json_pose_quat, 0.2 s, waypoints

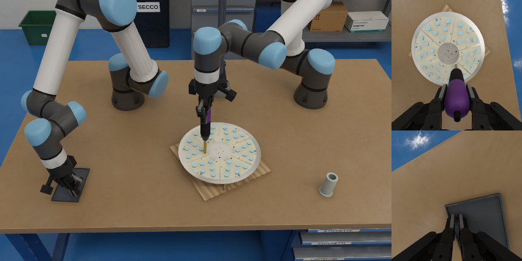R 579 -545 30, 7 16 -99, -36 -92 -17, 6. L 438 -85 253, 1 1 -100, 94 -35 1, 35. Camera 1305 -138 1034, -71 2 -70, 2 100 0
{"right": {"position": [0.579, -0.545, 0.030], "rotation": [0.084, -0.979, 0.184, -0.018], "gripper": 0.006}, "left": {"position": [0.438, -0.085, 0.253], "rotation": [0.001, -0.821, -0.571, -0.007], "gripper": 0.035}}

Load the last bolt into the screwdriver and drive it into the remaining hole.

{"right": {"position": [0.579, -0.545, 0.035], "rotation": [0.082, -0.979, 0.184, -0.018], "gripper": 0.000}, "left": {"position": [0.438, -0.085, 0.255], "gripper": 0.025}}
